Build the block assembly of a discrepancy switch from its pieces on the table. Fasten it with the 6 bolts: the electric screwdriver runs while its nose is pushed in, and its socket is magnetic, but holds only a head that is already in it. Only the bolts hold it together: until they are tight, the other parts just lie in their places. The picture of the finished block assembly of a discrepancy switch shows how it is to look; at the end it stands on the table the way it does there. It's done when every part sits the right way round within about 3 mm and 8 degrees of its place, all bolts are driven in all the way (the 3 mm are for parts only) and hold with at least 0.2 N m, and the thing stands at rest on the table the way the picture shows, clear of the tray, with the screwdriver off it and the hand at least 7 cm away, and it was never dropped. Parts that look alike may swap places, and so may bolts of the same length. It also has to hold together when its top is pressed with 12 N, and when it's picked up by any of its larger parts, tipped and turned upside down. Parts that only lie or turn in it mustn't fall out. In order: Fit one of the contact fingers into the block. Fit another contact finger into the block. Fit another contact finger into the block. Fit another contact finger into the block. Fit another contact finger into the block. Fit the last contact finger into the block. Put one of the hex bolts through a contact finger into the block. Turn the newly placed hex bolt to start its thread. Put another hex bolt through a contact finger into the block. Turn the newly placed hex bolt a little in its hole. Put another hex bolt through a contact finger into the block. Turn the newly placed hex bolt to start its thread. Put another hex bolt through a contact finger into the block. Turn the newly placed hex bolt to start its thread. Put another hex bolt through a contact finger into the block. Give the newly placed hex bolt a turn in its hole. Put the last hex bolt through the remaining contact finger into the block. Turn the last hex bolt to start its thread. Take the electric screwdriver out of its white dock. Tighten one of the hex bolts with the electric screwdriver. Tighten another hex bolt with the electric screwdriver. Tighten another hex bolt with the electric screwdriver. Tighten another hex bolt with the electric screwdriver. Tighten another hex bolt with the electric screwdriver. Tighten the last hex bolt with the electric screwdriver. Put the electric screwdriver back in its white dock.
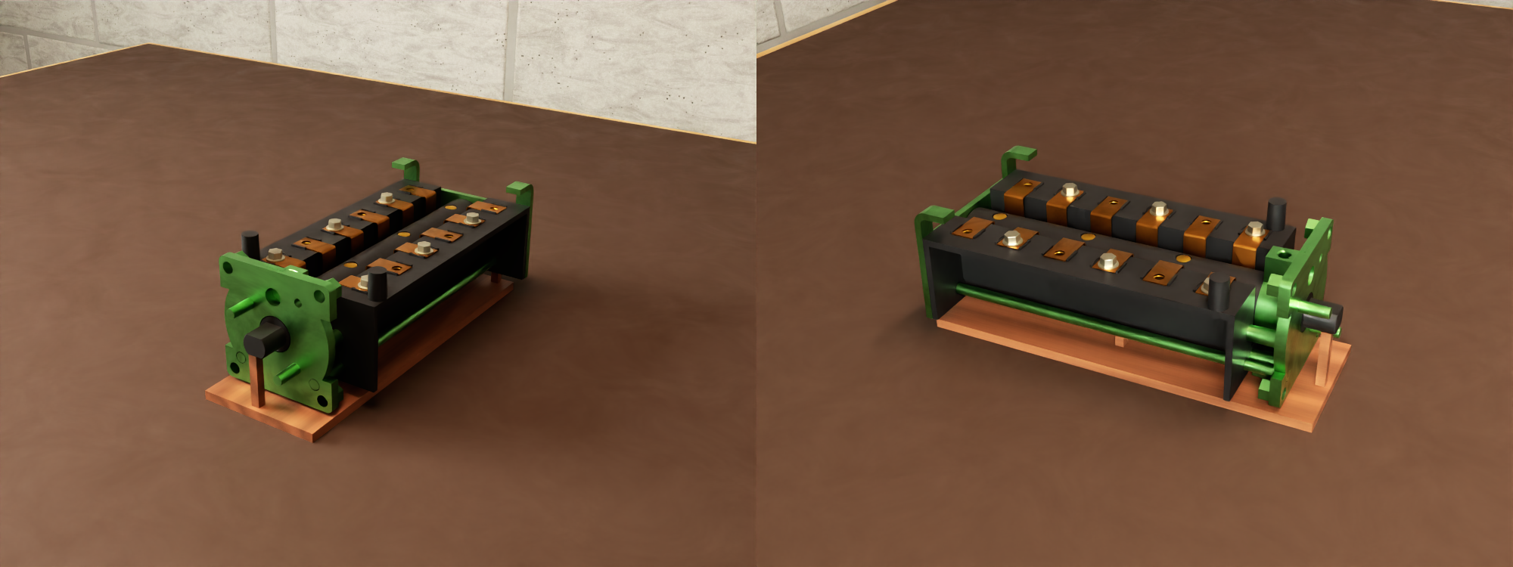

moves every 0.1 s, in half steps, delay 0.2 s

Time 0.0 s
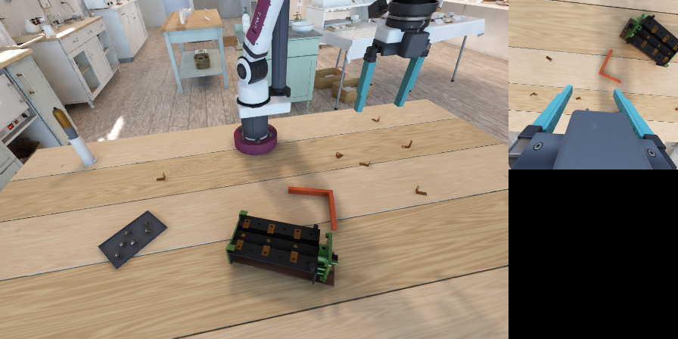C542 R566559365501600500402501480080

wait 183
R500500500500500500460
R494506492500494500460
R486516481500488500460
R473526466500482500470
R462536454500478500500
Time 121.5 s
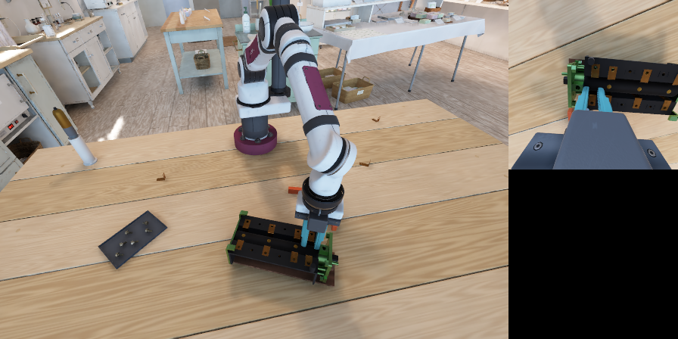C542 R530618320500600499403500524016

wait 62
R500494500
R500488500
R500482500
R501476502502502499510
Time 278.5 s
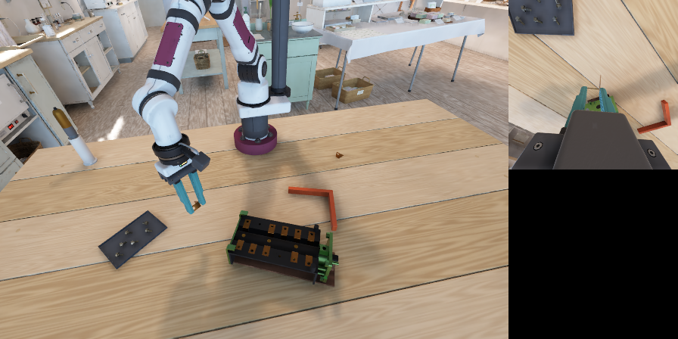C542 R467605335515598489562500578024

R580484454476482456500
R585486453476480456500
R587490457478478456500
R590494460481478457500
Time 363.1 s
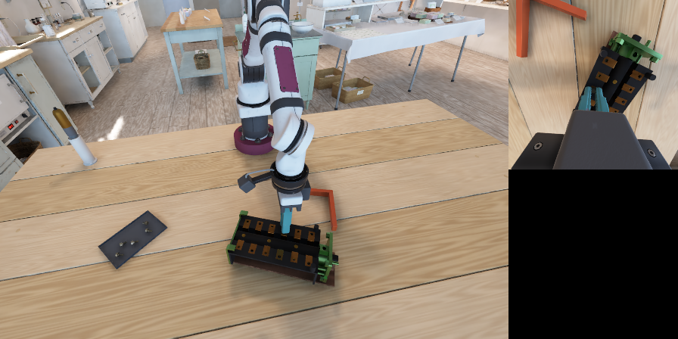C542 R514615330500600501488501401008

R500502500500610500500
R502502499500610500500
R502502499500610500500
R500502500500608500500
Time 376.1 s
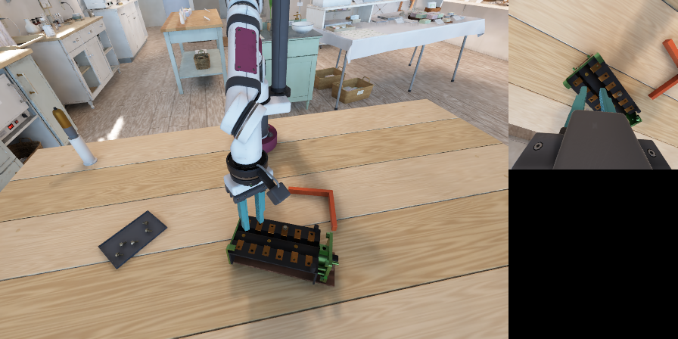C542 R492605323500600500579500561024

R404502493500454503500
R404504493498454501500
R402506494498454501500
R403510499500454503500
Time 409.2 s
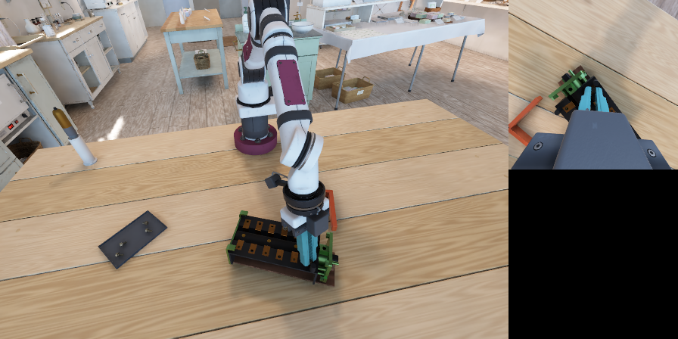C542 R526615310513597481417500444008

R497502500
hold
R500502500
hold
hold
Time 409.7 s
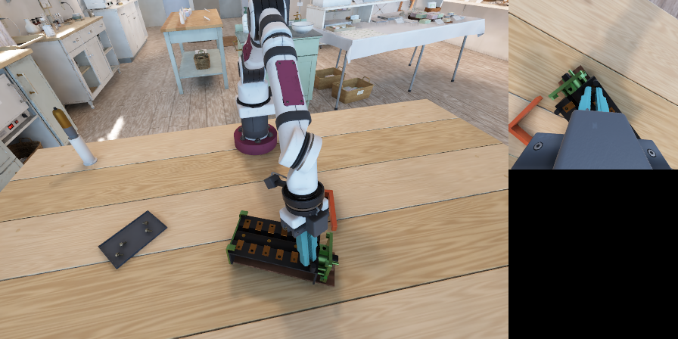C542 R526615310514597481417501444008

hold
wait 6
R500500500500500500514
R500500500500500500507
hold
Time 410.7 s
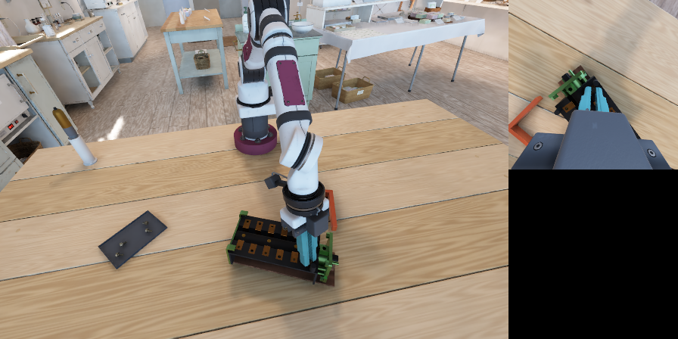C542 R526615310513597481417500444008

hold
hold
hold
hold
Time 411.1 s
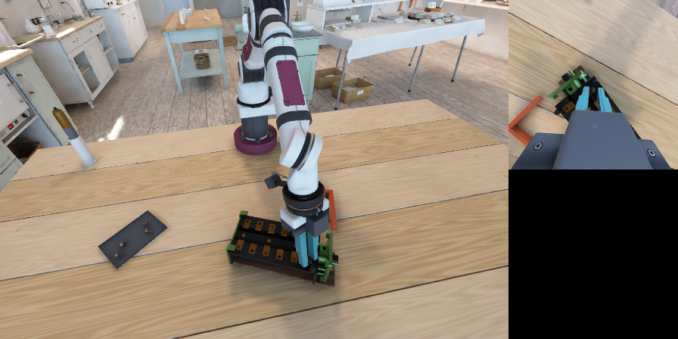C542 R526615310513597481417500444015

R500496500
R500492500500500500503
R500484500
R500478500
R500482500504486505500
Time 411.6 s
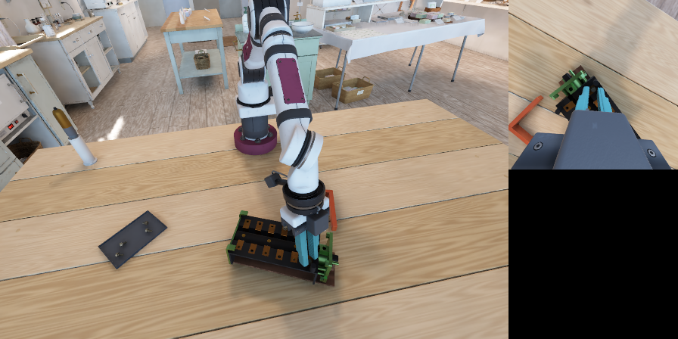C542 R526613310513597481417500444016

R500490500507466513500
R499496498511448519500
R499500498516434523500
R499502498517440517500
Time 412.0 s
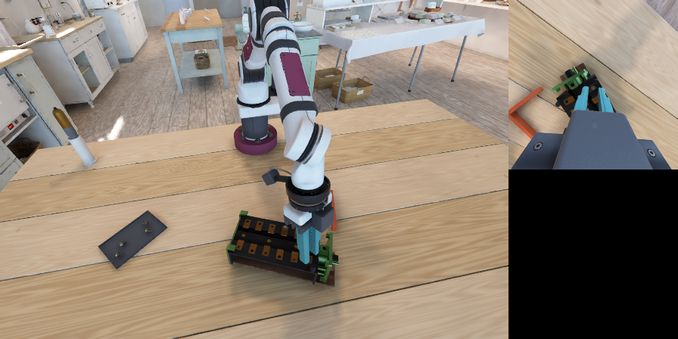C542 R525610310509599489433497426018

R500504500513456511500
R500504500506476505500
hold
R500502500500498500500
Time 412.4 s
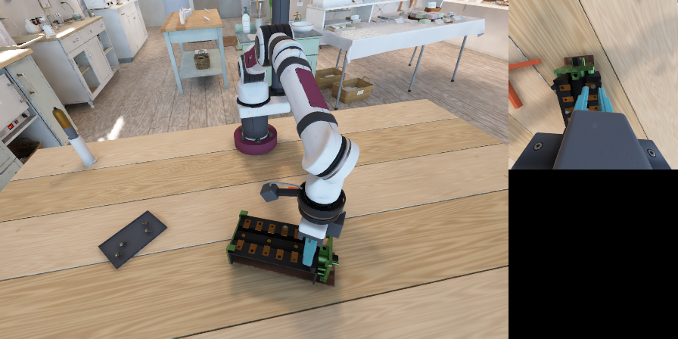C542 R525611310501600500462501407018

hold
hold
hold
hold
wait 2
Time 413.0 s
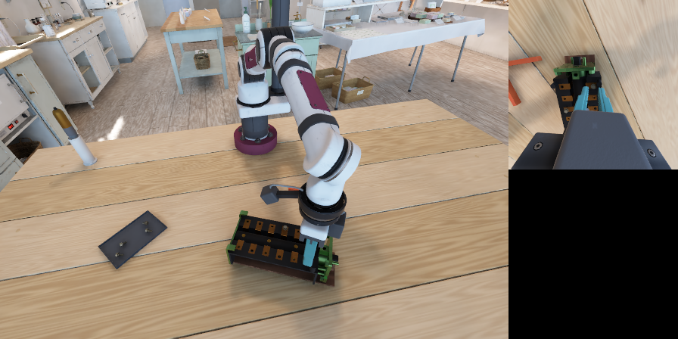C542 R525611310501600500463501407018

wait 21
R500500500500500500497
R499502498500496500507
R497506500501492502500
R496512501501490502500
R496514501500492500500
R498512501
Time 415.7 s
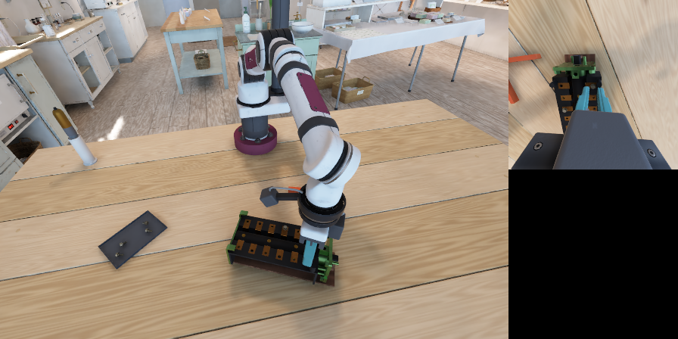C542 R524612310501600501468501405015

R498510501500498500500
R500508500
R500504500
hold
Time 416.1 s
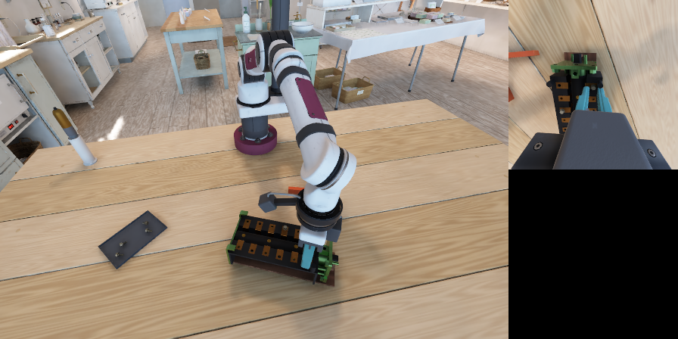C542 R524615310501600501470501405015

R500500500
R500500500500500500495
hold
R500500500500500500495
R500500500498500501497
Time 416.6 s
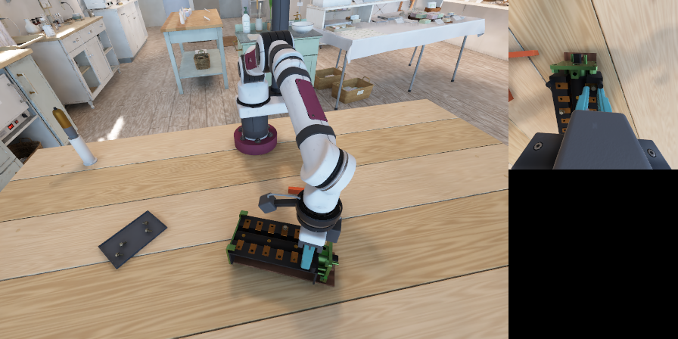C542 R524615310501600501470501405012

hold
hold
hold
R500500500502500499497
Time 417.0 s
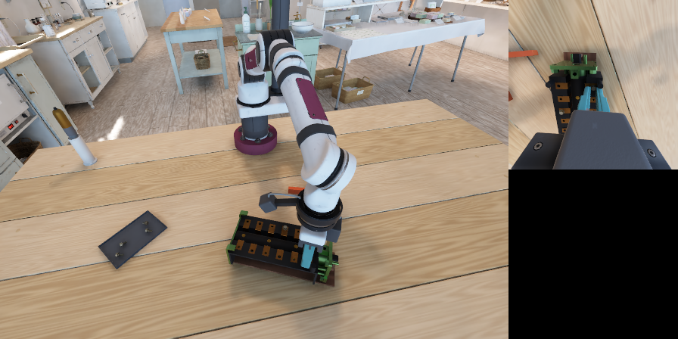C542 R524615310500600500470500405008

hold
hold
hold
hold
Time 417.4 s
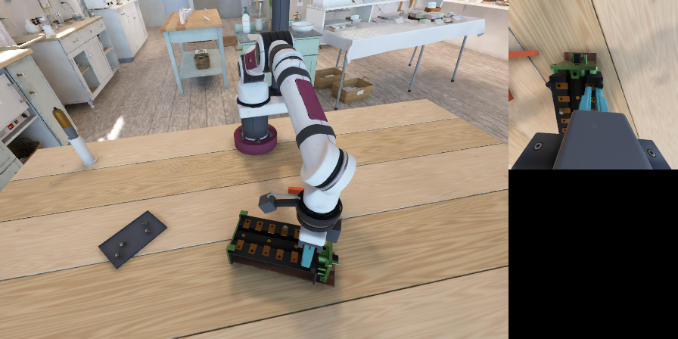C542 R524615310501600501470501405007

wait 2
R500500500500518500500
R501502502500562500500
R502502503500596500500
R504502505498610501500
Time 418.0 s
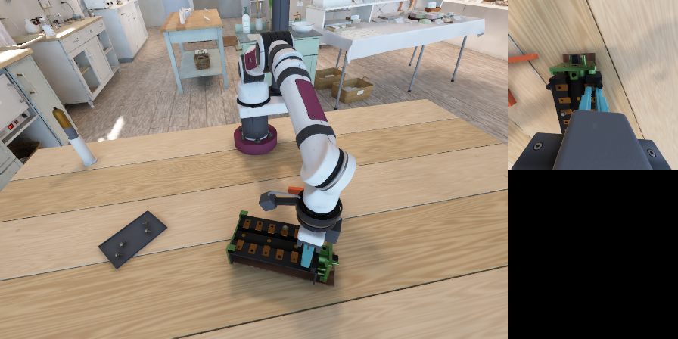C542 R524615311501600501450501413007

R505502504498612501500
R507502503499612498500
R506502501499612498500
R506502501502612499500
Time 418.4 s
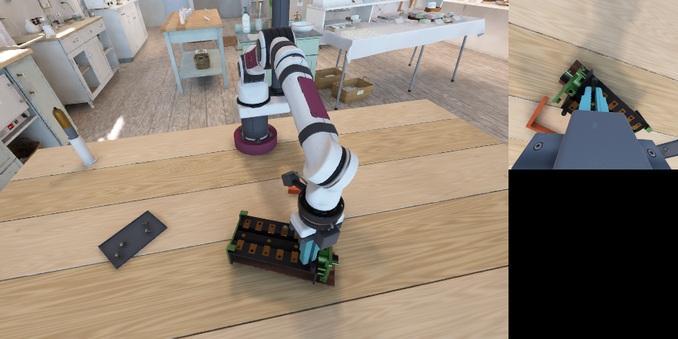C542 R526615311500600499402500480007

R504502499502594499500
R502502499500550500500
R502500499500514500508
R500500500
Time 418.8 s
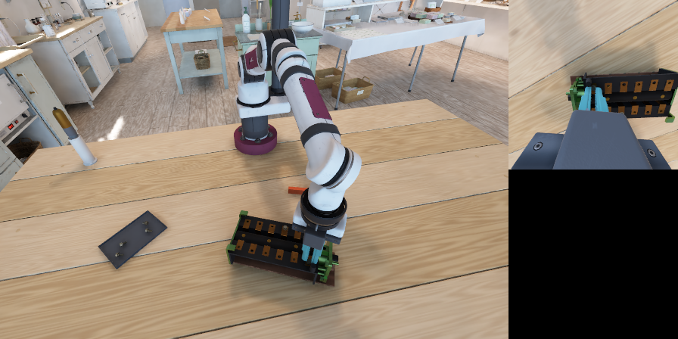C542 R528615310500600500410500543007

hold
hold
R500500500499482498500
R497500500500438500500
